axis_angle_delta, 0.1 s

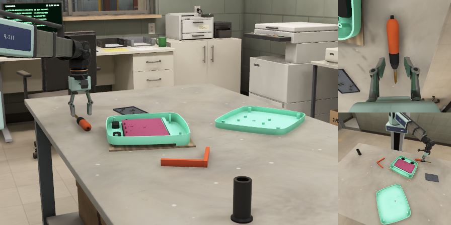R 479 509 55, 0 0 -100, -100 2 0, 48. Base. Camera 56 -1239 473, 40 89 -23, 91 -41 -1

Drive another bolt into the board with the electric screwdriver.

position: 0.0 0.0 0.0; rotation: -0.96 0.07 -0.26 0.2
base: 0.0 0.0 0.0
